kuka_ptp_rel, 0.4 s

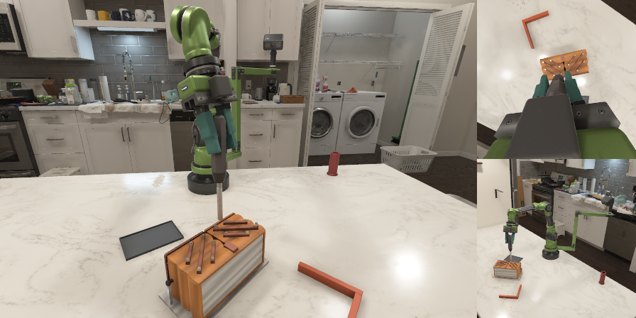R joints 23 12 -27 86 -3 82 -74, 350 -292 301, 34 -3 -94, -8 -100 0, 33. Camera 634 -599 417, -59 74 -33, 78 62 0

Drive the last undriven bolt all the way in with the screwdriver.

PTP_REL {A1 -6.22, A2 1.29, A3 2.44, A4 -2.64, A5 -1.70, A6 -1.51, A7 11.05}
GRIP(0.5)
